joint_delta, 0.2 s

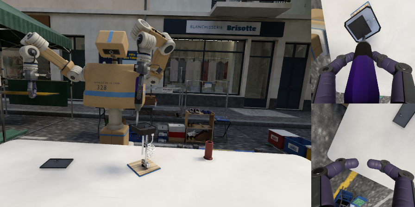R joints 146 43 -131 113 -76 34 121, 350 -341 292, 0 0 -100, 87 50 0, 14, tips 0 -16 130, 0 15 131. L joints 132 18 -123 70 -82 46 -35, 456 237 341, 0 -11 -99, 99 16 -1, 27, tips 0 23 145, 0 -21 145. Torso joints 485. Base. Camera 1155 336 409, -99 -3 -14, -4 100 4

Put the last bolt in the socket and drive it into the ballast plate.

R500500500499500500500501i500500500 L497500500501501498501485t500474489i500536482 B500500500
